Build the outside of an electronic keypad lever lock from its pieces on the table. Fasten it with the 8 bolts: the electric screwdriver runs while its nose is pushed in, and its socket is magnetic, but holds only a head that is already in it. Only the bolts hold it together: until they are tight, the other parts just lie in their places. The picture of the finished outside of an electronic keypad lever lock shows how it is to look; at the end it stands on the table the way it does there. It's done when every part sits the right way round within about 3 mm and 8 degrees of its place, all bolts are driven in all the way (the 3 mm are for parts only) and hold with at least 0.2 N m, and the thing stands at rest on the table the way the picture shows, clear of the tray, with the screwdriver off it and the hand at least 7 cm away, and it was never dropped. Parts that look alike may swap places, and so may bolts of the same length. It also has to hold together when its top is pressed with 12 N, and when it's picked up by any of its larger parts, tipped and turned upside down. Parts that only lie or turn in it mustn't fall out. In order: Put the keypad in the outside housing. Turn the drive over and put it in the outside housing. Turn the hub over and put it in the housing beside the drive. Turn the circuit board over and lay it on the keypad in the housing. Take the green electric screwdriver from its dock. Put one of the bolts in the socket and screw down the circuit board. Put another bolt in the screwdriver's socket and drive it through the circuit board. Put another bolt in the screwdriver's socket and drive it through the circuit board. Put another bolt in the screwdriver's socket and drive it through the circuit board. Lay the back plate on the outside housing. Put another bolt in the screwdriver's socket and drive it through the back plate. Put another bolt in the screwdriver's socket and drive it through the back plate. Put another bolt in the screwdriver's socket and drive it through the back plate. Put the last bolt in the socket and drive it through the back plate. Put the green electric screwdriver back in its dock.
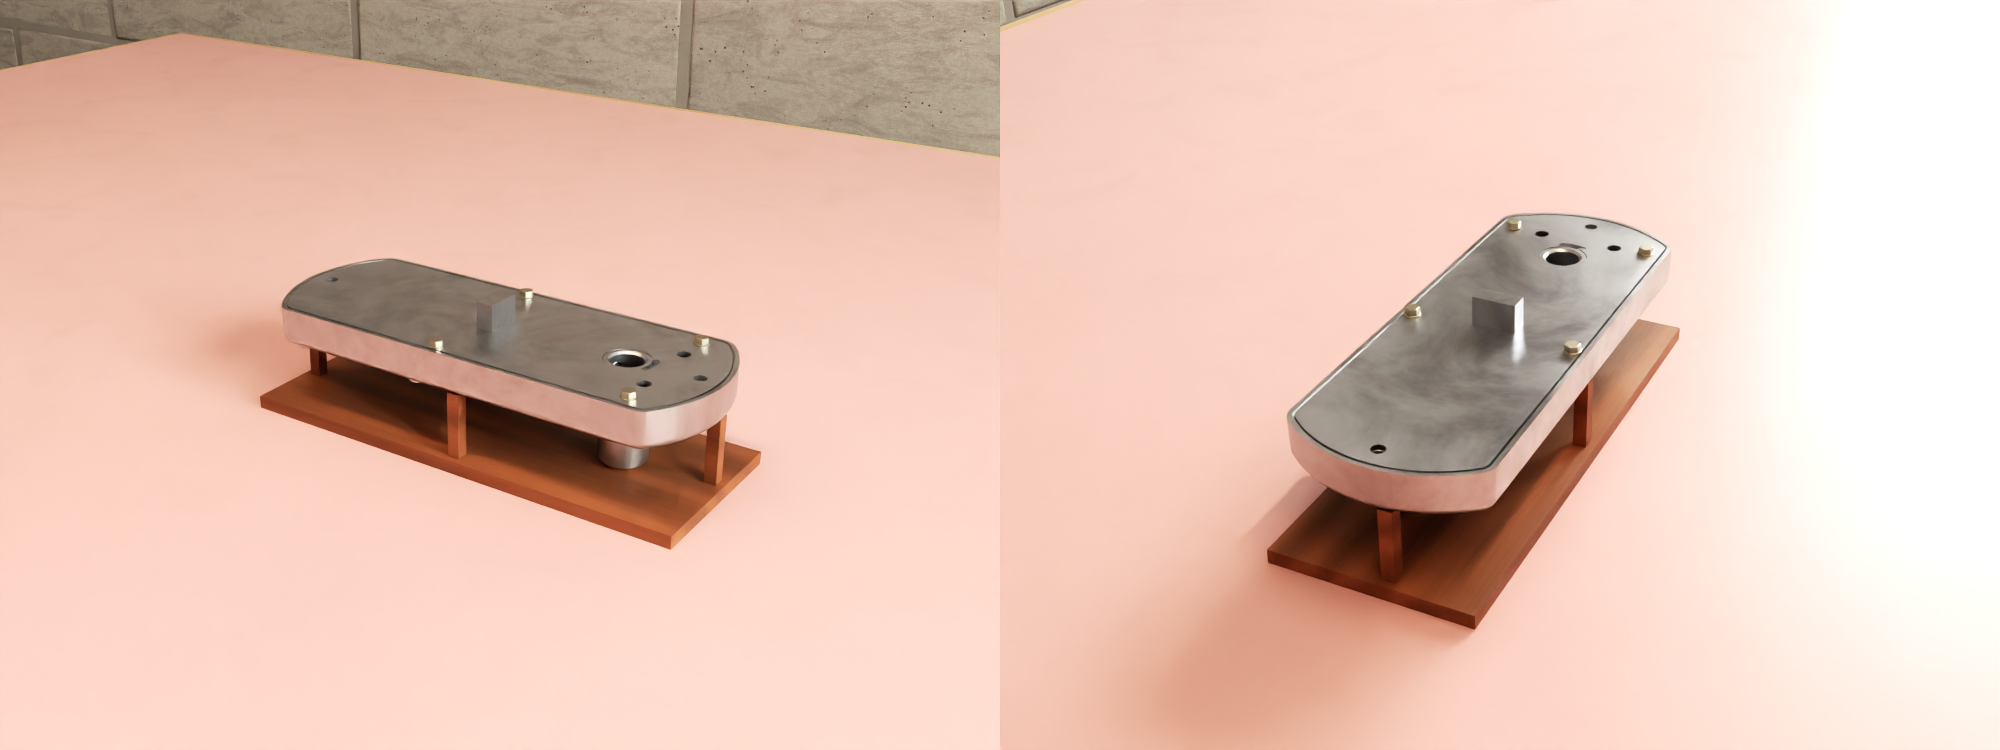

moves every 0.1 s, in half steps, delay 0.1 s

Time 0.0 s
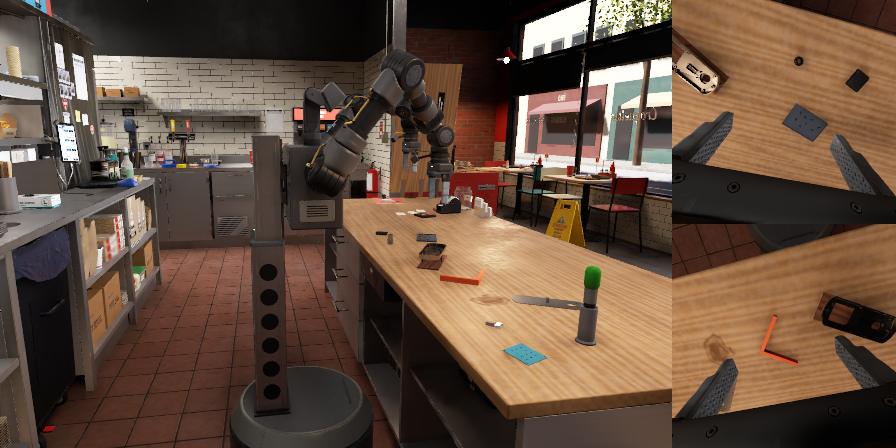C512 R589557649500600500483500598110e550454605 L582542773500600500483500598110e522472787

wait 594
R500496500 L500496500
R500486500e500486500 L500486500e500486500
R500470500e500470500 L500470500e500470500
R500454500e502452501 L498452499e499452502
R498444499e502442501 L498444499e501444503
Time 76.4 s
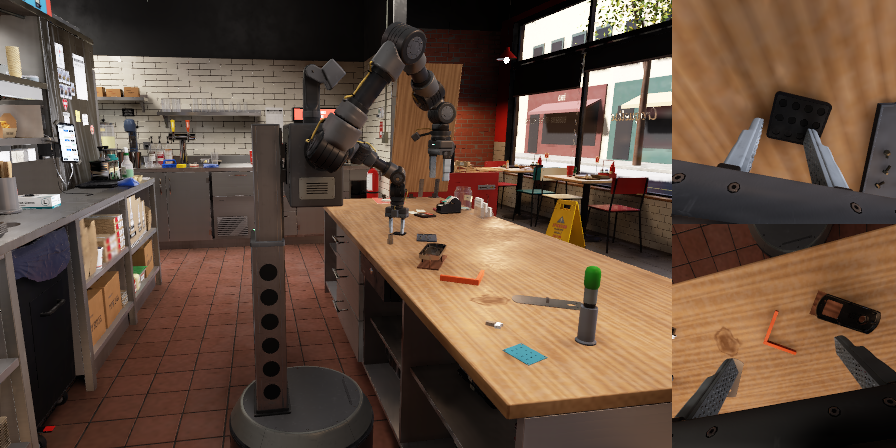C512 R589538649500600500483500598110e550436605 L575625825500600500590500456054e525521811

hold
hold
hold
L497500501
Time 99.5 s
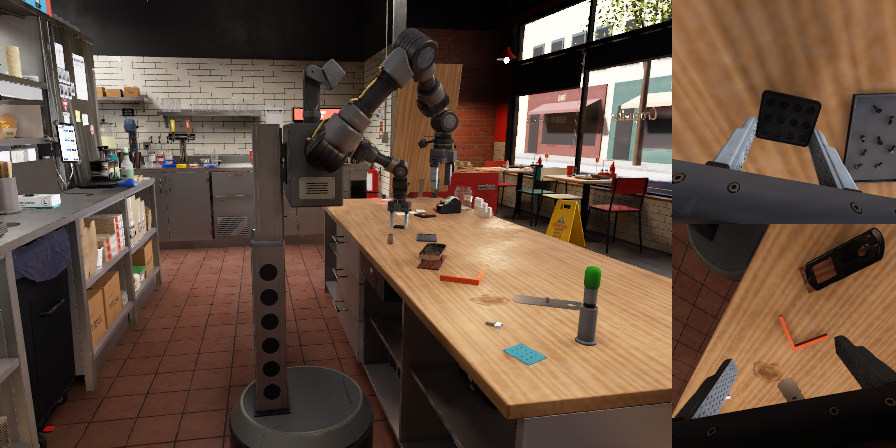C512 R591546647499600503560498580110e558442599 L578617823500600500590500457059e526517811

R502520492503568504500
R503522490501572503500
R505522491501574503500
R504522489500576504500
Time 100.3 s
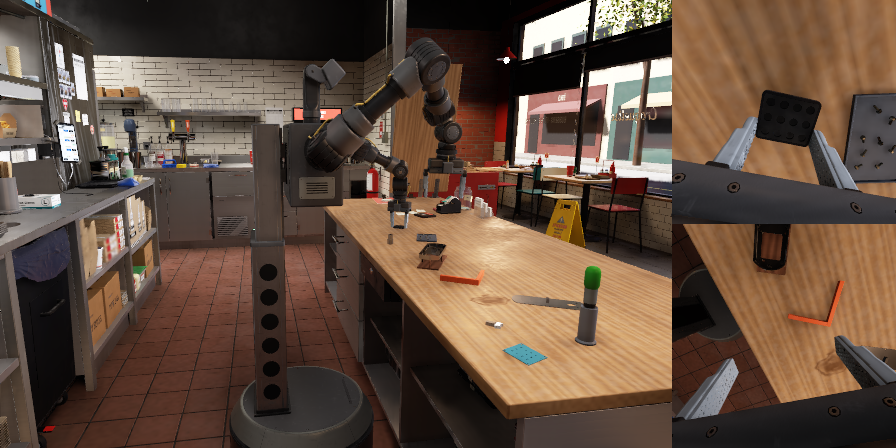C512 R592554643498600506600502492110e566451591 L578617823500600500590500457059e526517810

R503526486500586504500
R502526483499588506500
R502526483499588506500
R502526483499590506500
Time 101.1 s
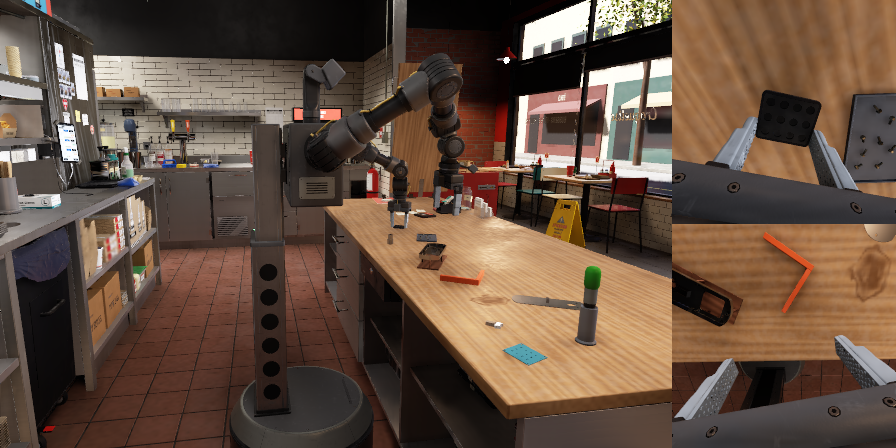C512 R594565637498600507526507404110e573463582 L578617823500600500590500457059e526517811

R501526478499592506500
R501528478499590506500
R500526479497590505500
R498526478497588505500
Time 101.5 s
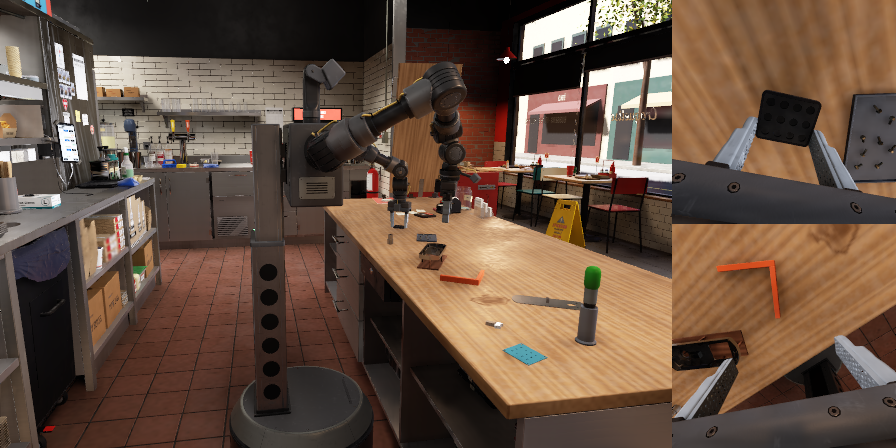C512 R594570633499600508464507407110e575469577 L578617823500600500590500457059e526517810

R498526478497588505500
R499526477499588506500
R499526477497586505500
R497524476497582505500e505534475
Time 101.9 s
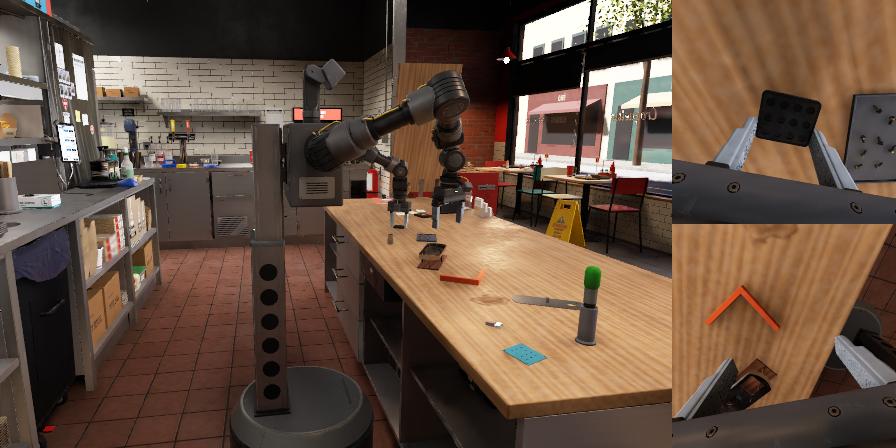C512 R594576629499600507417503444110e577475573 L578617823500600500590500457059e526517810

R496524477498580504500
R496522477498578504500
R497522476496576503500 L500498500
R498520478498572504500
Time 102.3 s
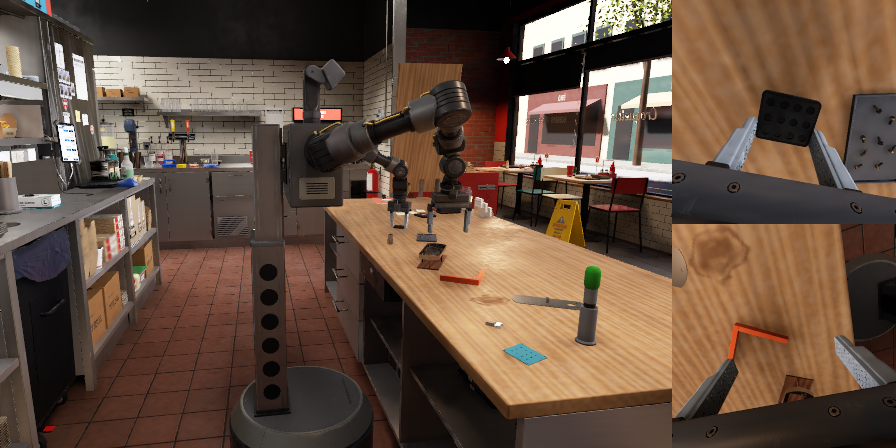C512 R593581624499600506400500497110e578482569 L578617823500600500590500457059e526517811

R496520477498572504500
R495520479498568504500
R495518479496564503500e501526482
R495516479497560501500
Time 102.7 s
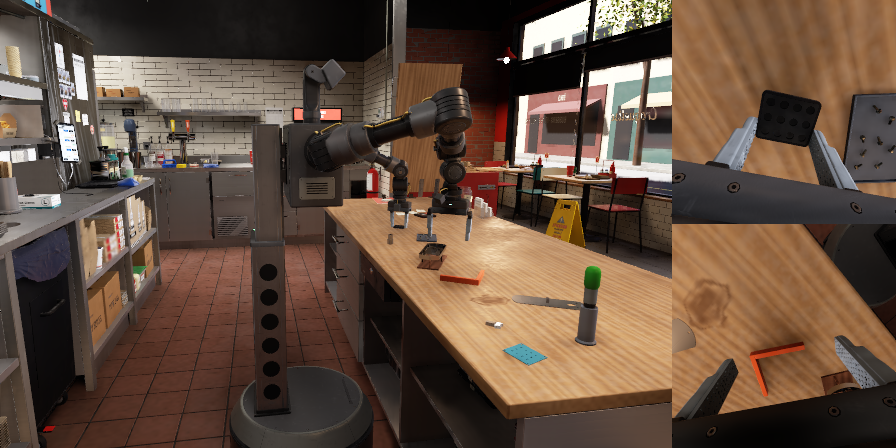C512 R593585620500600504411498545110e578486565 L578617823500600500590500457059e526517811

R497516480497558501500
R496516482497554501500
R495514484497548501500
R497512485497544501500
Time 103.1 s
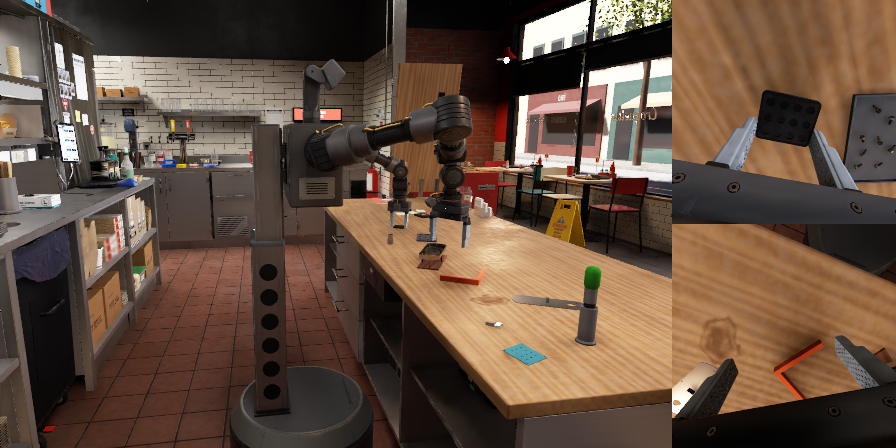C512 R592588616500600502436498577110e578491562 L578617823500600500590500457059e526517811

R497510485499542502500
R496510486500538500500
R498508487498532499500
R497508489498528499500e499516493
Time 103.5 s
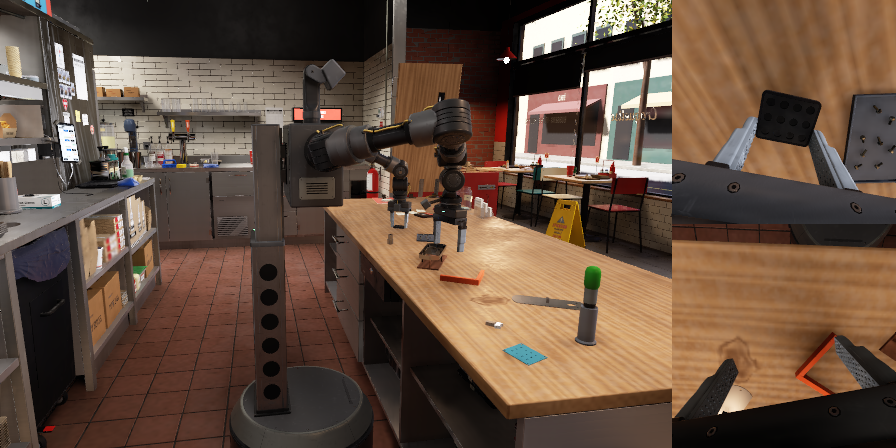C512 R592590613500600501461499592110e577493560 L578617823500600500590500457059e526517811

R498506492498524499500
R497506494500520500500
R499504493500516500500
R498502495500512500500
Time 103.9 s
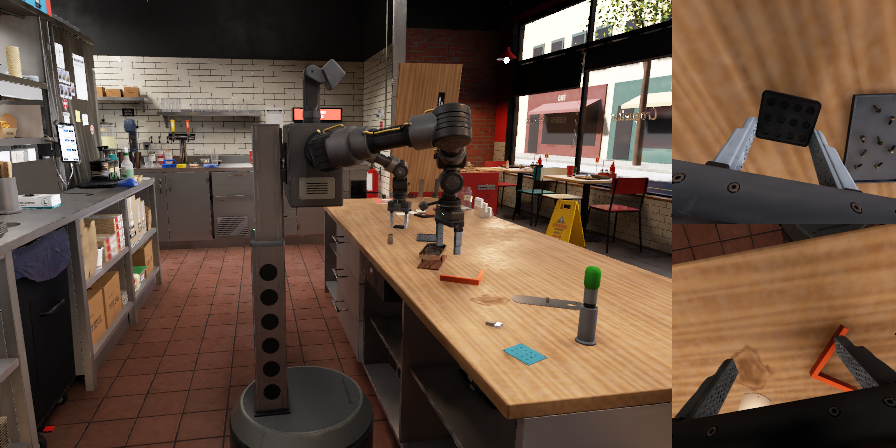C512 R591592611501600500477500597110e577495558 L578617823500600500590500457059e526517811

hold
hold
R500500500
hold
hold
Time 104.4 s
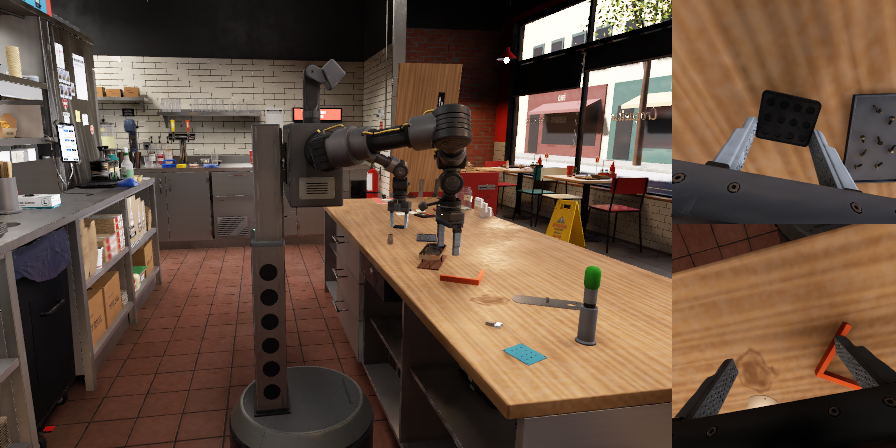C512 R591592611501600500482500598110e577496558 L578617823500600500590500457059e526517811

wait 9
L499492497
R500502500 L500484491
L503468479500502500500
L503454465500504500500
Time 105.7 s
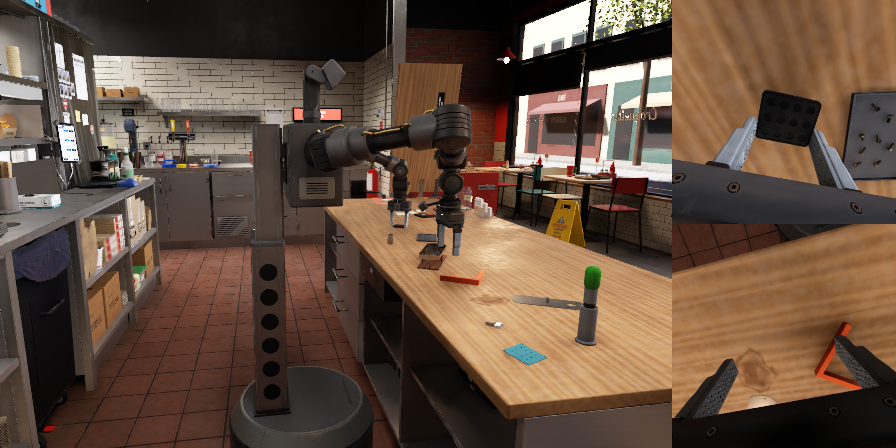C512 R591592611501600500482500598110e577496558 L578615823500600500590500457059e525516811

R501502498 L506448448500510500500
L505454432499516502500e504464497
L508468415499524502500
R500500500 L509482405499530502500
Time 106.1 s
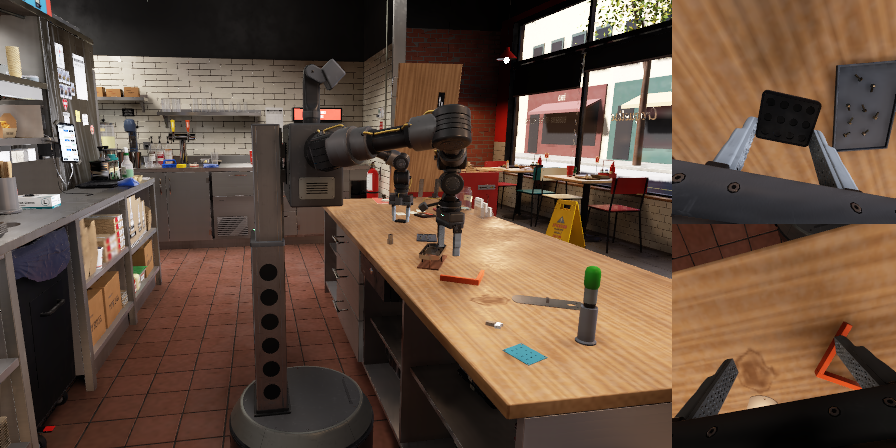C512 R591592611501600500482500598110e577496558 L579607813500600500588500452059e524510812

L509496396498534504500
L513498393498536504500
L511498392498538504500e543490467
L507500392499538502500
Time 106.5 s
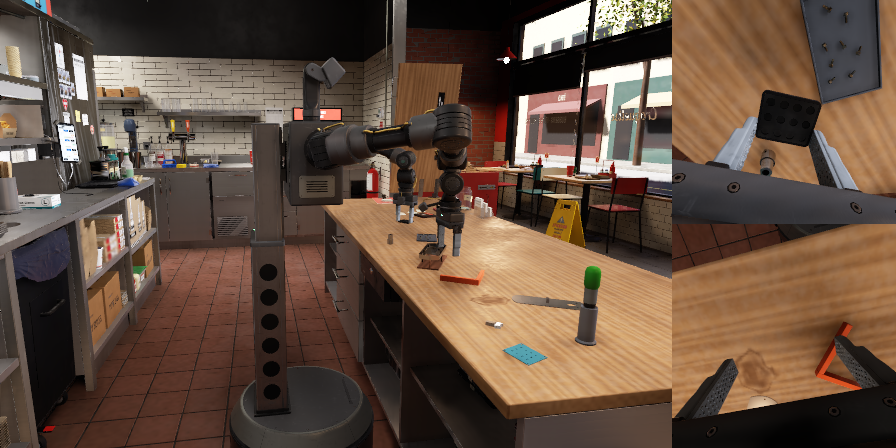C512 R591593611501600500482500598110e577496558 L582604793499600500575501433059e530508808

L506498394497538501500
L506498394496536503500
L508496397496536503500
L509496396498536504500e551492444
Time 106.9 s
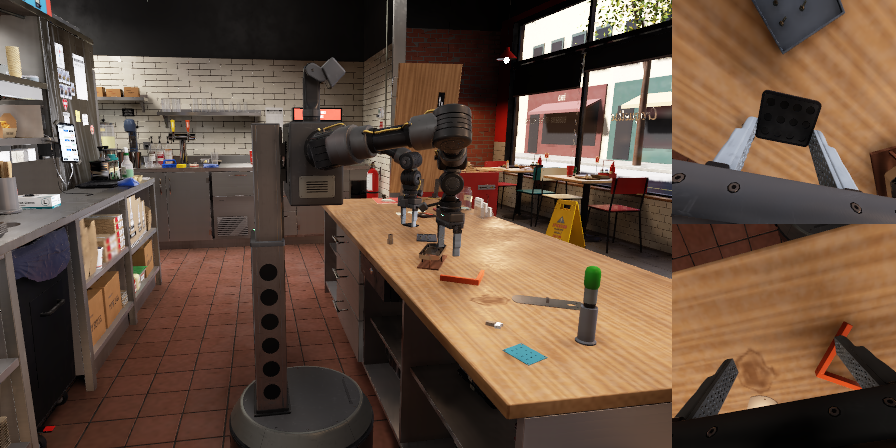C512 R591592611501600500482500598110e577496558 L583604772497600499555501416059e538507800

L510498394498536504500
L510498394499536502500
L511498392497538501500
L509502396496538503500
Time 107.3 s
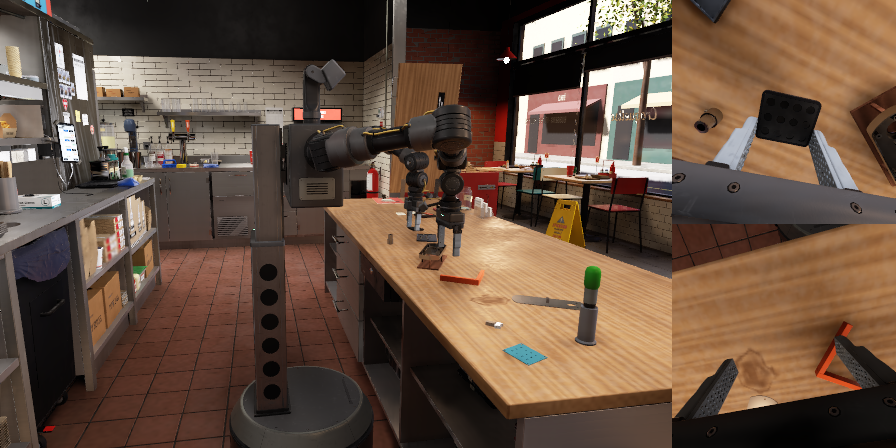C512 R591592611501600500482500598110e577496558 L585604751495600499532501405059e549506788

L508502395496536503500
L508502390495536502500e543498418
L509500388496536500500
L508500390497536501500
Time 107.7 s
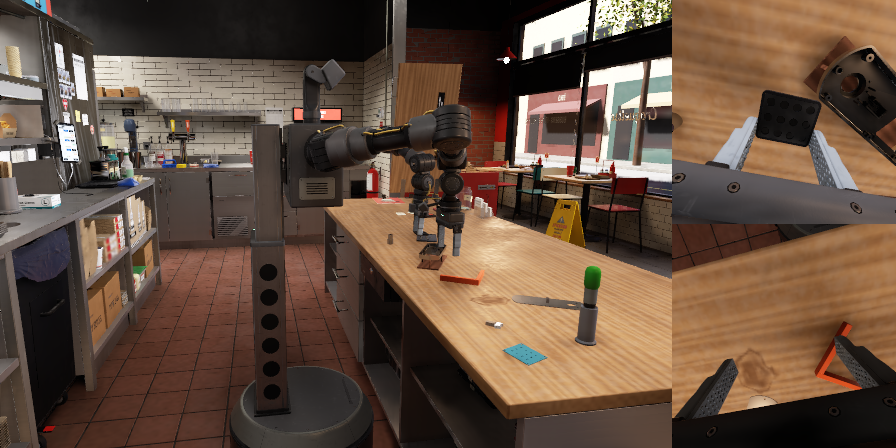C512 R591592611501600500482500598110e577496558 L587604730493600498507499400059e558507773

L507498392496538503500
L508498395495538502500
L509502400496534500500
L508508406497528501500
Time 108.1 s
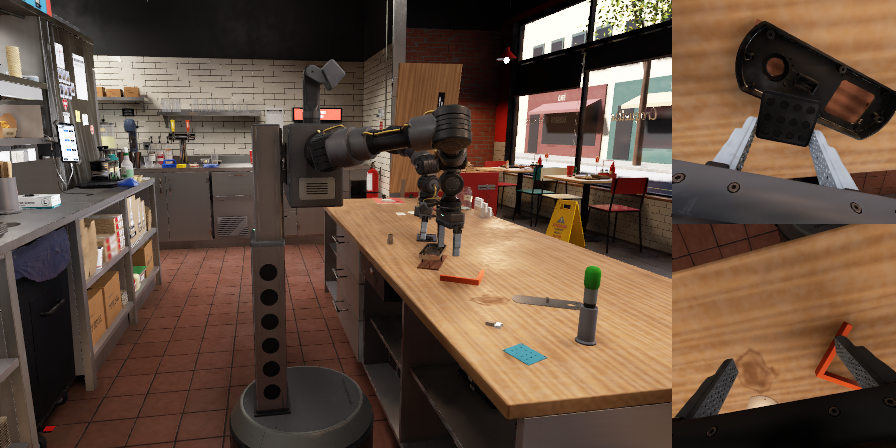C512 R591593611501600500482500598110e577496558 L589604708491600498481496402059e564507755

L506516423497522501500
L504524443497516501500
L503524465
L502518480
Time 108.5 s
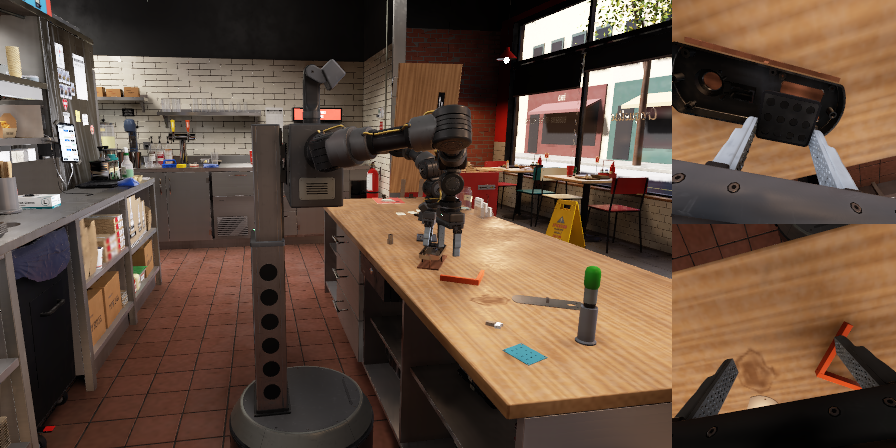C512 R591593610501600500482500598110e577496558 L590607692490599498466494406059e567510740

L499512493
L501508498
hold
hold
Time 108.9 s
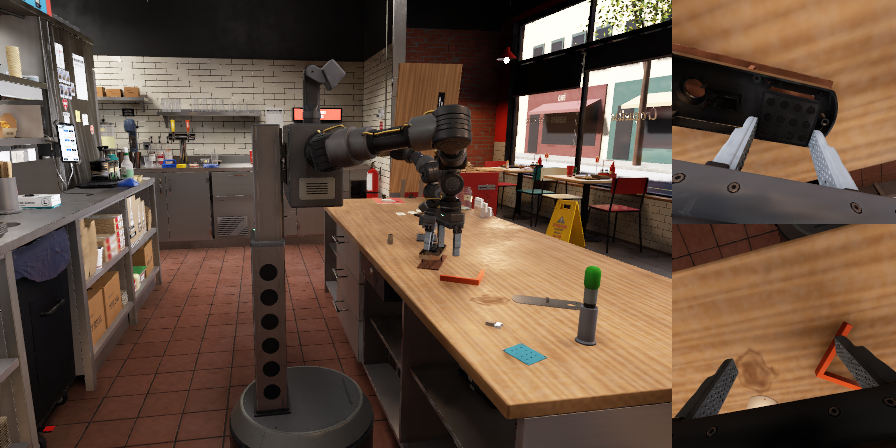C512 R591592611501600500482500598110e577496558 L590610690490600497465494407059e568512738

hold
hold
hold
hold
hold
hold
hold
hold
hold
hold
hold
L498500499
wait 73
L500500500
L498504499
L496510498502502501500
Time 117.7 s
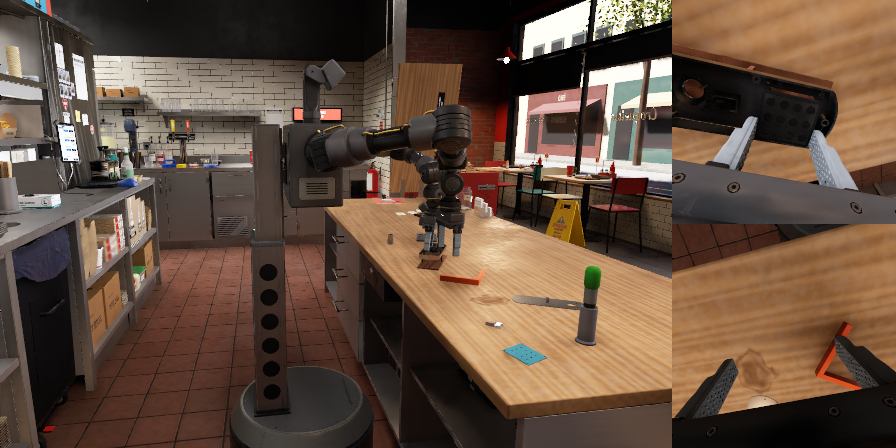C512 R591593611501600500482500598110e577496558 L590611690490600497465494407059e568512738

L493518496
L491522495
L493520496501502498500
L498512499
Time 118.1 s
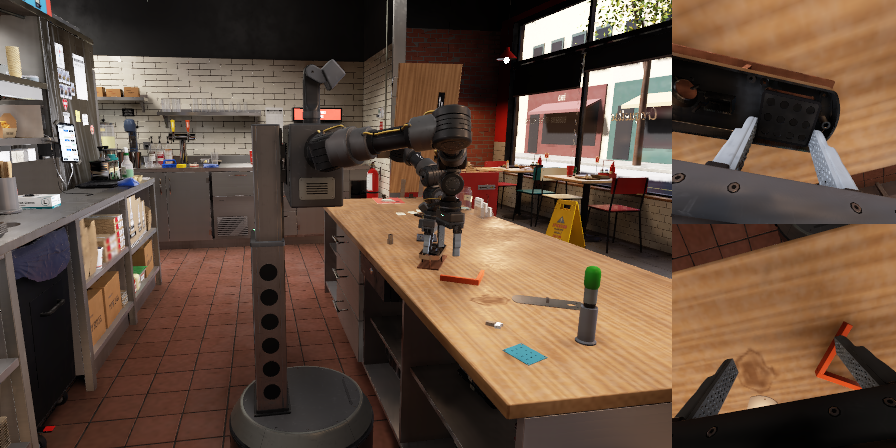C512 R591593611501600500482500598110e577496558 L589614689490599498464495407059e568515736

L500506500
L502504501
L503502504
L502500505
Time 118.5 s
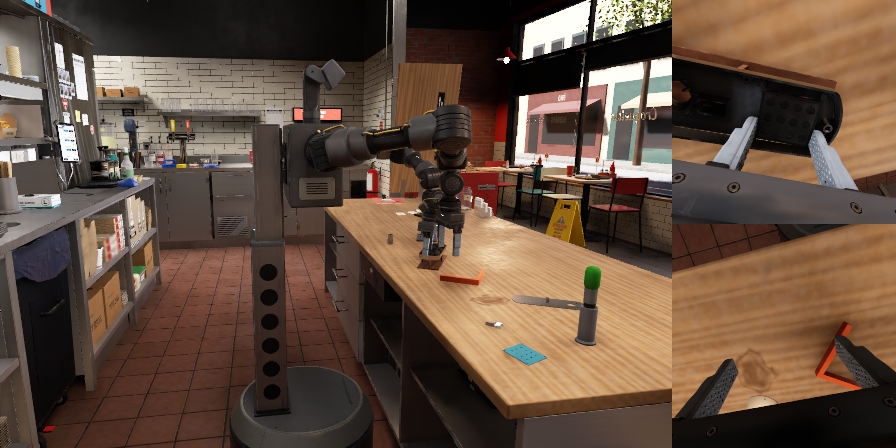C512 R591592611501600500482500598110e577496558 L589616689491600499463495407059e568516735

L502500505503498499500
L502500501505500498500
L500502500508500498500
L501502498506500497500
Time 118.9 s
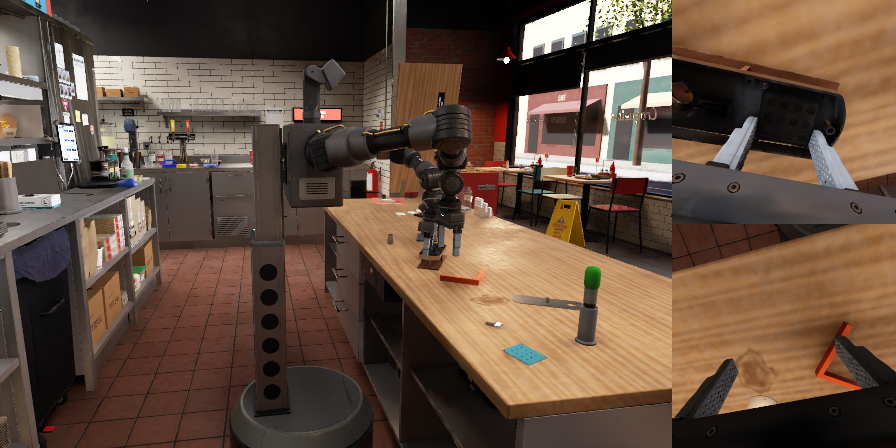C512 R591592611501600500482500598110e577496558 L589616689491600500463497407059e568516735

L503502499
L504502497500500496500
hold
L504502497498500495500
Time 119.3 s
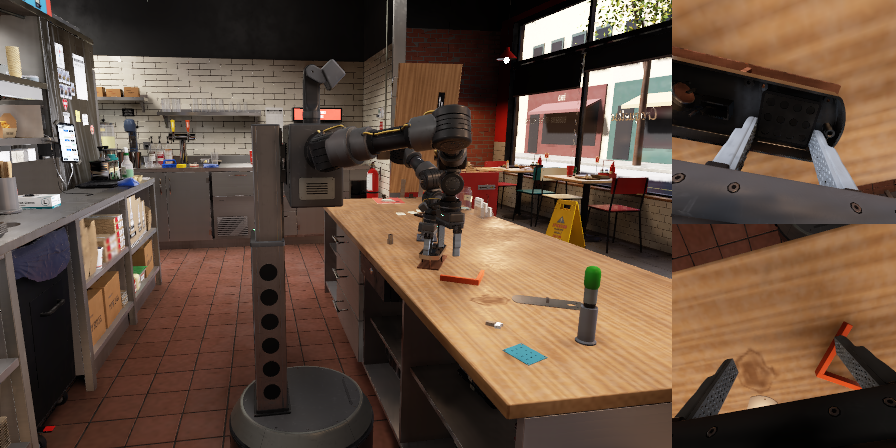C512 R591592611501600500482500598110e577496558 L590616689493600503464500407059e568516733

L504502497497500494500
L504502497498500492500
L501502498497500494500
hold
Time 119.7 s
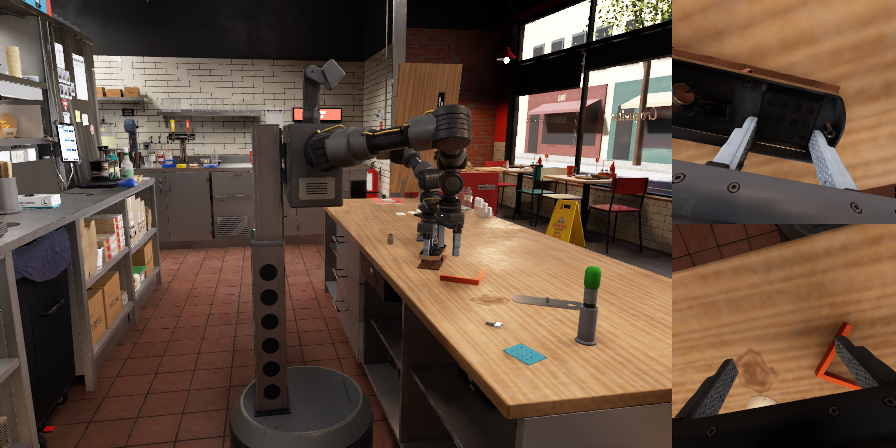C512 R591592611501600500482500598110e577496558 L590617689497600502464501407059e568516734

hold
hold
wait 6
L501502498501500498514
L501502498501500498505
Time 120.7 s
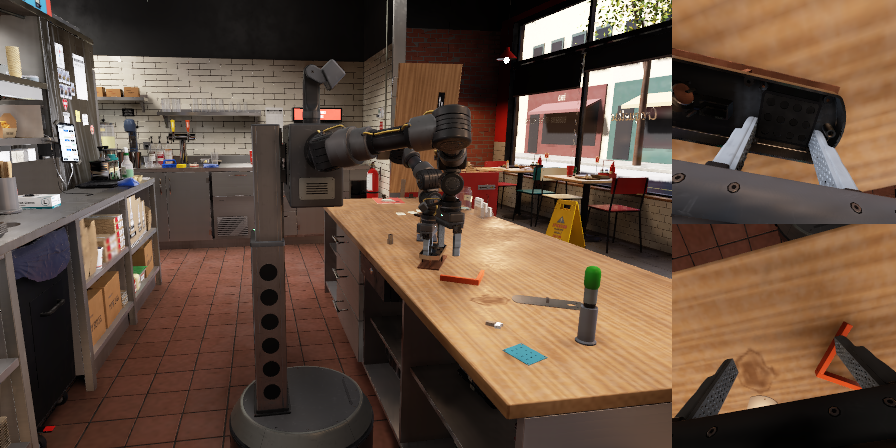C512 R591592611501600500482500598110e577496558 L590617689498600501464500407059e568516735

hold
hold
L501500503
L501496503
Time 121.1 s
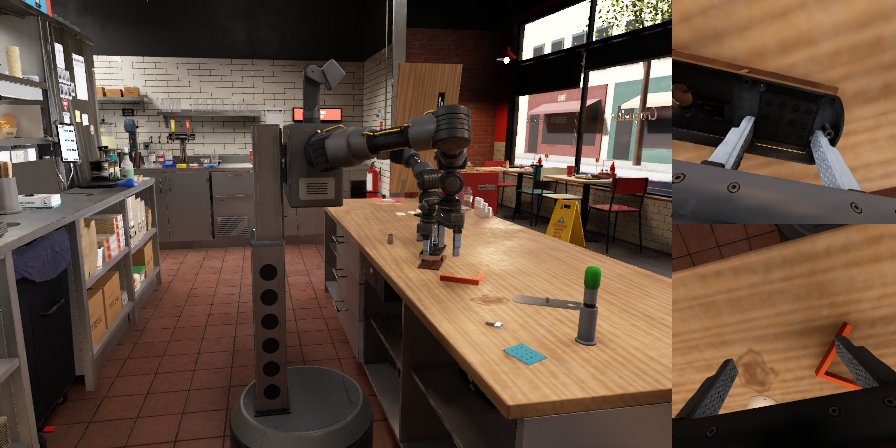C512 R591593611501600500482500598110e577496558 L590617689499600502464501407064e568516735

L501492503
L500482500
L500474500
L500464500e500468504
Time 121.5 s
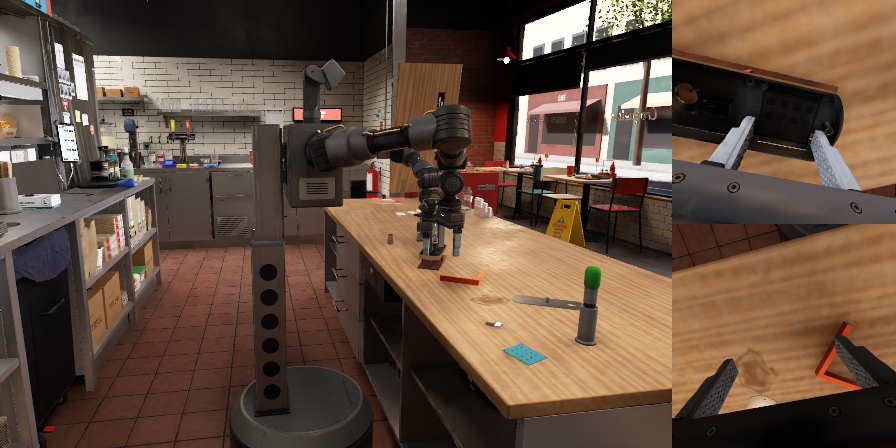C512 R591593611501600500482500598110e577496558 L590615689499600501464501407064e568515736

L497462501
L498466499
L501476498
L500488500
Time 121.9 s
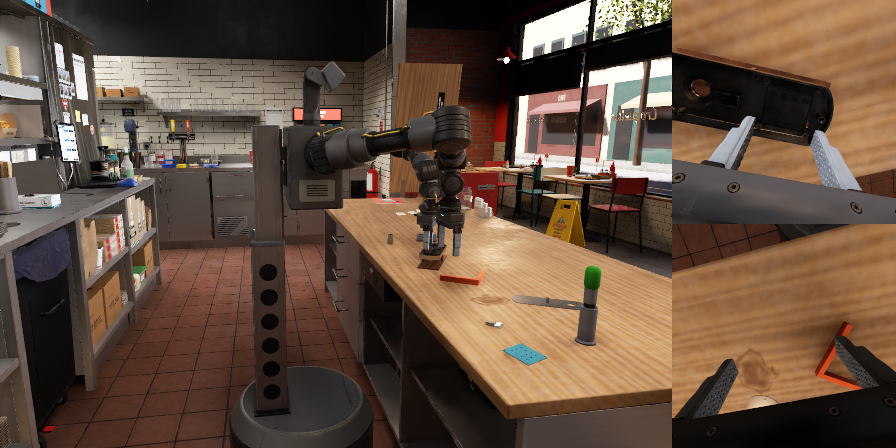C512 R591592611501600500482500598110e576497558 L590608689499600501464501407064e567509736

hold
hold
hold
hold
hold
hold
hold
hold
L500500500
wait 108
R501502494500502500497
R502504483500506500500
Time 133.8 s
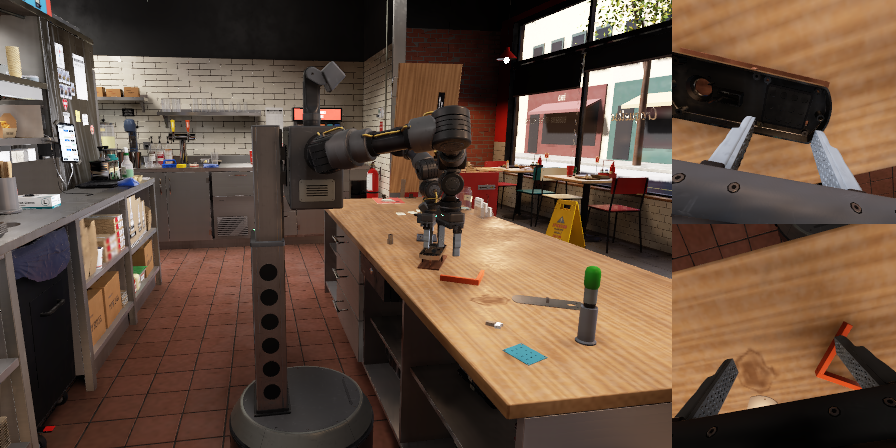C512 R591593611501600500482500598110e576497558 L590607689499600502464501407064e567508736

R508510465500514500487
R512514445500520500500
R516522425500528500487
R519526408500532500500
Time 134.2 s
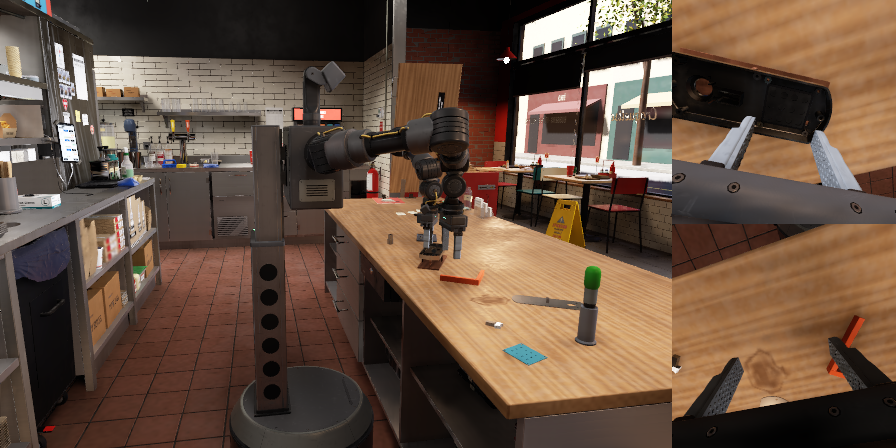C512 R593594604501600500490500600097e574499553 L590607689499600501464501407064e567508736

R521528400500536500487e458520440
R521528395500538500500
R522528398500538500487
R522530398498538499500
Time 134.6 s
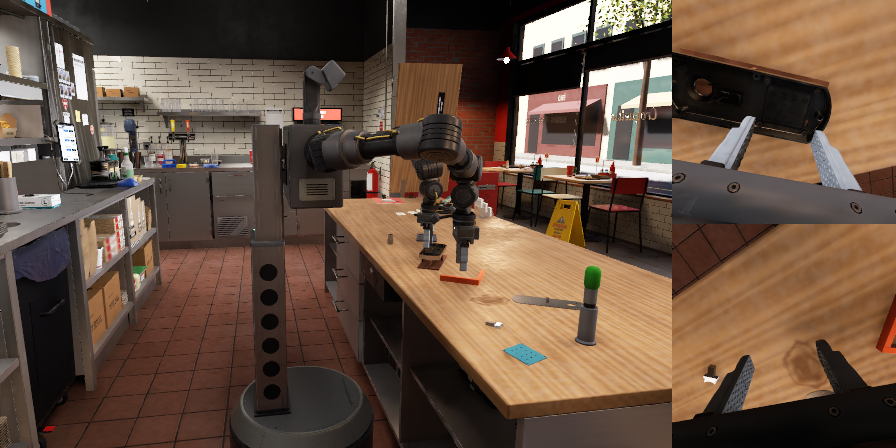C512 R597599585500600501514499599071e566503541 L590607689499600501464501407064e567508736

R524528399498538499487e462534461
R525526400500536500500
R523530401500536500490
R522532407498532499500
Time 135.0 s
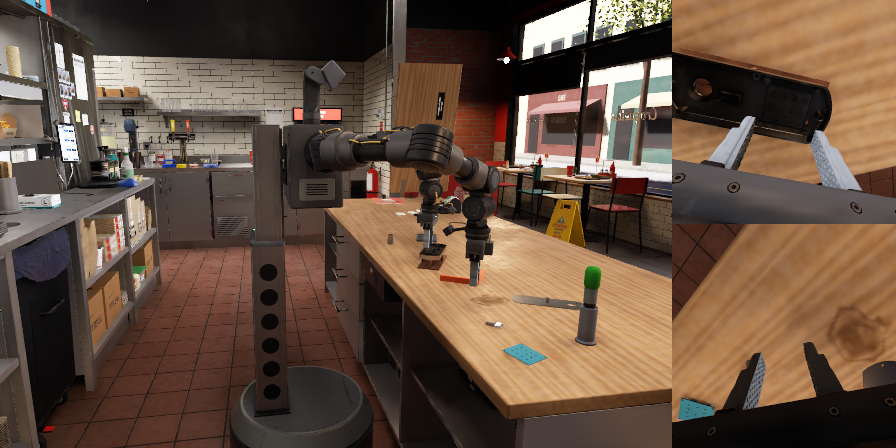C512 R601605565500600500539500592044e558509532 L590607689499600502464501407064e567508736

R517536418498526499496
R514536437498518499500
R509532459500510500500
R504524480
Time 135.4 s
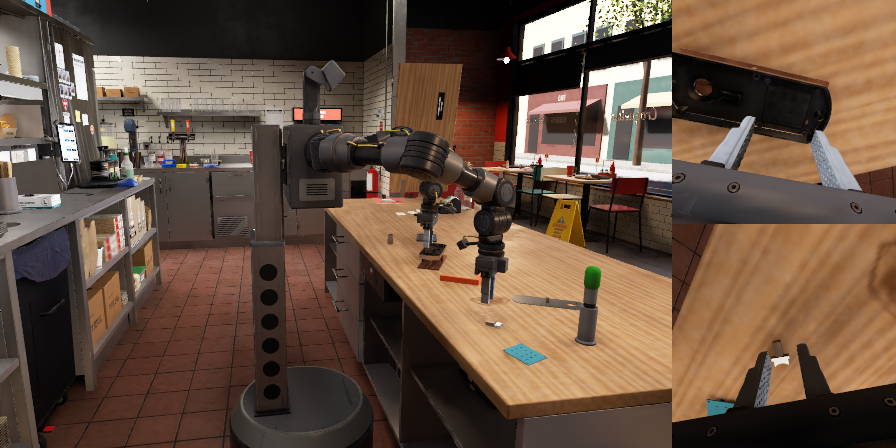C512 R605612549500600500555500583030e555514530 L590607689499600502464501407064e567508736

R500514491
R499506497
R499504497
hold
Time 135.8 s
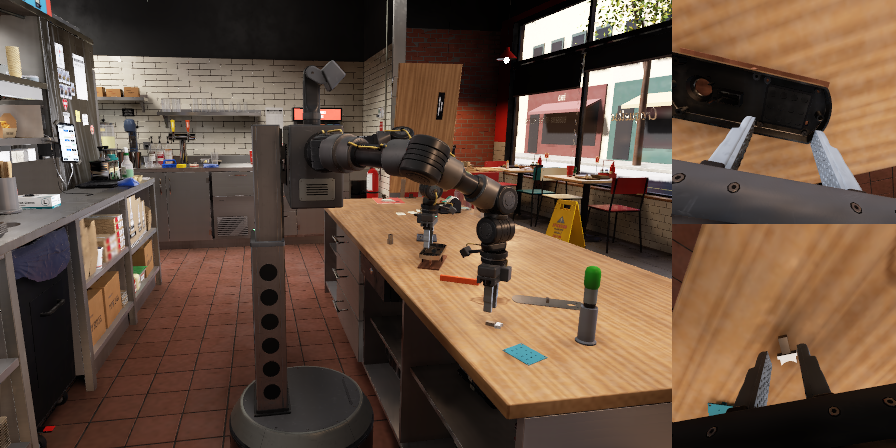C512 R605616545500600500557500582030e555515530 L590607689499600502464501407064e567508736

hold
hold
hold
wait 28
R500506500
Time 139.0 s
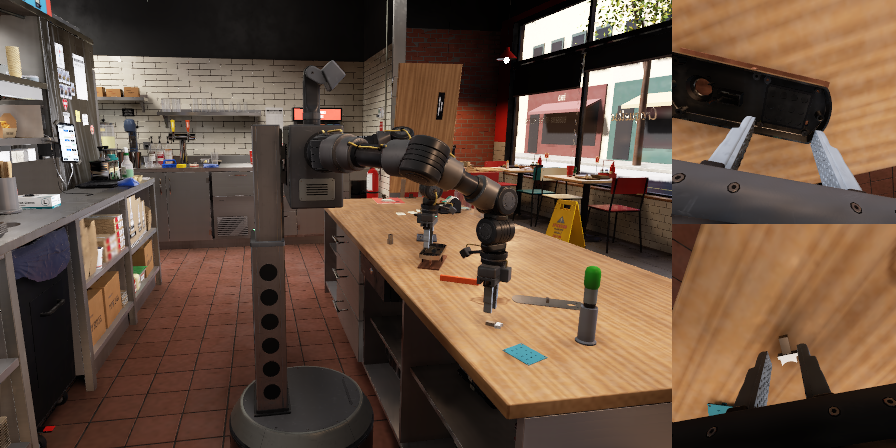C512 R605616545500600500557500582030e555516530 L590607689499600502464501407064e567508736

R500514500498502499500
R501528503
R502536505499502502500e508530507
R500540504
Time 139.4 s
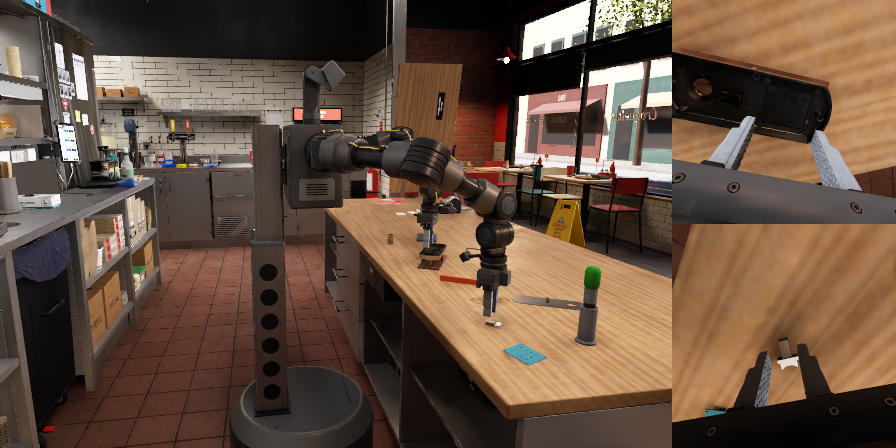C512 R606620545500600499558500582030e556517531 L590607689499600502464501407064e567508736

R497534501
R500520500
R497512501
hold
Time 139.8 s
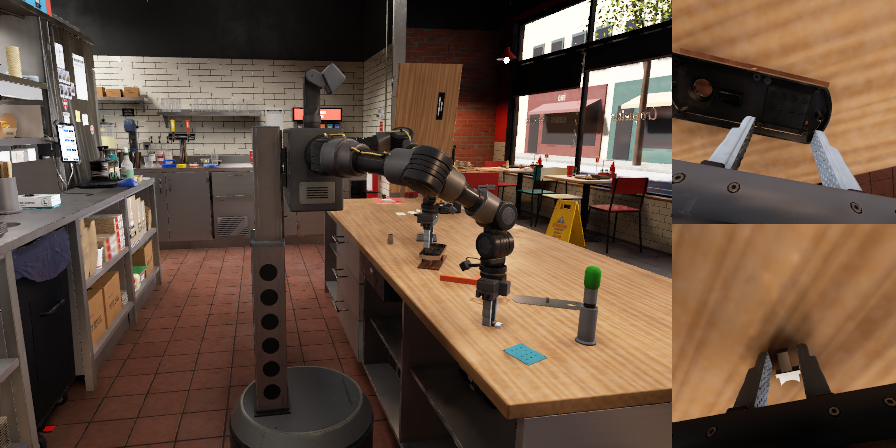C512 R605626546499600499558501581030e557522532 L590607689499600502464501407064e567509737

hold
R500500500
R500500500500500500470
hold
hold
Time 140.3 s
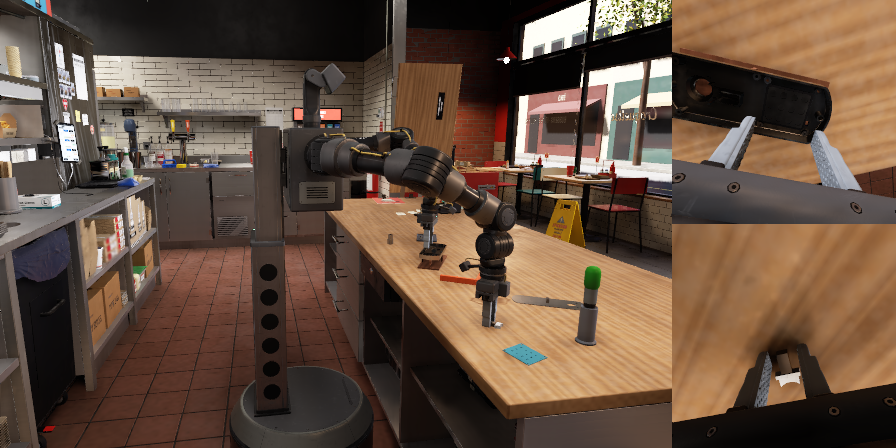C512 R605627546499600499558501581025e557522532 L590607689499600502464501407064e567509737

hold
hold
hold
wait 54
R500498500 L500500500497500501500
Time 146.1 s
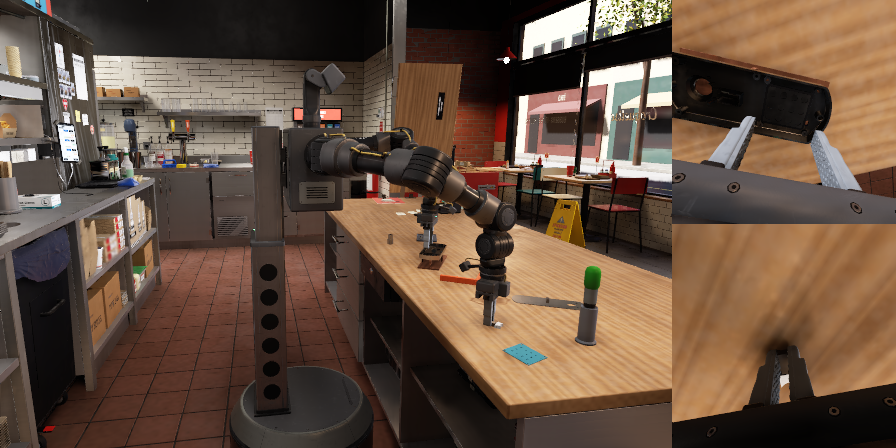C512 R605627546499600499558501581010e557522532 L590607689499600502464501407064e567509737

R500492500 L499498502496500500500
R500482500 L501498503491500500503
R500464500 L502494505486500501500
R499450502 L504490509478500502496
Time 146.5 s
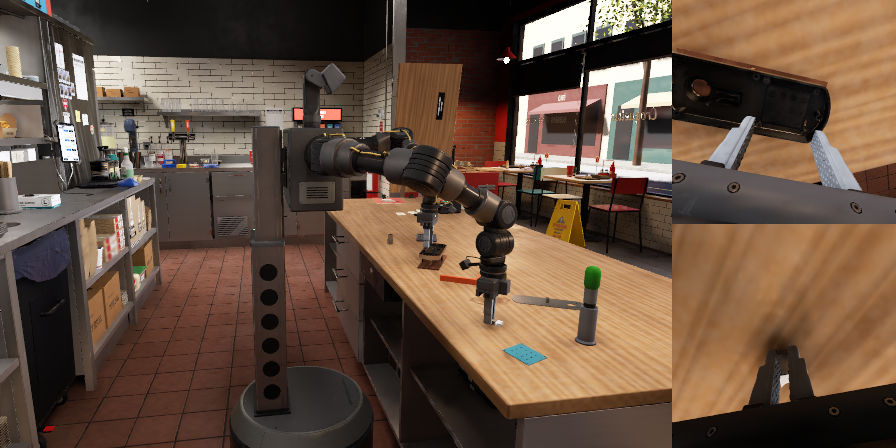C512 R605624546499600499558501581010e557522532 L590607689499600497464497407064e567509739

R500438509503494499500 L505484512471500502500
R498436520507482499500 L504484514466498504496
R498442538513468498500 L504484514464498503500
R497454555518454496500 L503484511464500503500
